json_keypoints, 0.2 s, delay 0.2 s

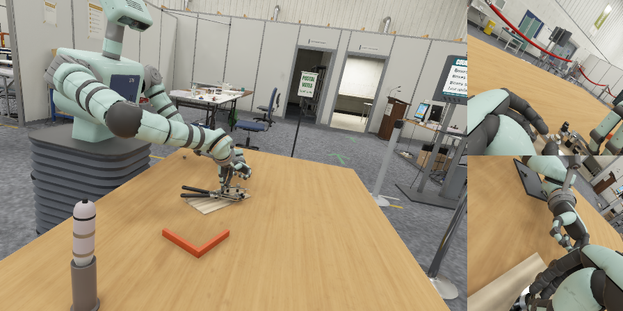R 566 -60 52, 0 -1 -100, 30 95 -1, 3, tips 12 31 104, 20 46 105, 6 48 105. L 598 30 53, -25 -95 -18, -97 25 0, 5, tips 15 -27 91, 15 -52 92, 6 -36 62. Base. Camera 739 -945 449, -16 94 -30, 97 21 14
{"right": {"points": [566.2, -58.9, 171.6, 562.8, -71.1, 51.8, 569.7, -49.2, 51.5], "thumb": [12.2, 31.2, 104.0], "index": [20.4, 46.0, 105.1], "middle": [5.5, 47.7, 105.1]}, "left": {"points": [628.1, 144.1, 74.7, 586.0, 33.1, 53.4, 610.1, 26.8, 53.3], "thumb": [15.0, -26.7, 90.7], "index": [14.8, -52.2, 92.0], "middle": [5.6, -36.2, 62.0]}, "base": [0.0, 0.0, 0.000]}

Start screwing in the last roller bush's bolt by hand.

{"right": {"points": [565.8, -59.0, 171.0, 556.0, -65.1, 51.1, 573.3, -55.1, 50.9], "thumb": [13.3, 34.6, 103.4], "index": [19.4, 42.6, 104.6], "middle": [5.5, 44.4, 104.4]}, "left": {"points": [628.3, 144.3, 74.5, 586.1, 33.2, 53.2, 610.3, 26.9, 53.1], "thumb": [15.0, -26.6, 90.7], "index": [14.7, -52.0, 92.1], "middle": [5.5, -36.4, 61.9]}, "base": [-0.1, -0.1, 0.000]}
